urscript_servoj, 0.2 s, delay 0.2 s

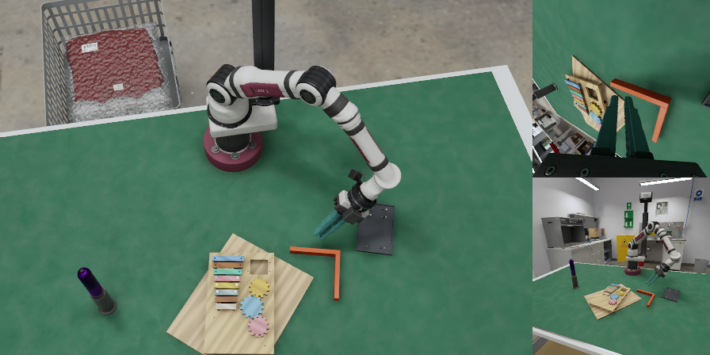R joints -47 51 88 -59 83 60, 346 183 79, 15 -62 -77, 32 76 -56, 9. Camera 978 -49 1504, -50 7 -87, 16 99 -1
servoj([-0.8234, 0.8840, 1.5425, -1.0268, 1.4498, 1.0424])
rq_move(226)

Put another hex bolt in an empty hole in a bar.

servoj([-0.8477, 0.8742, 1.4862, -0.8520, 1.3913, 1.4395])
rq_move(223)
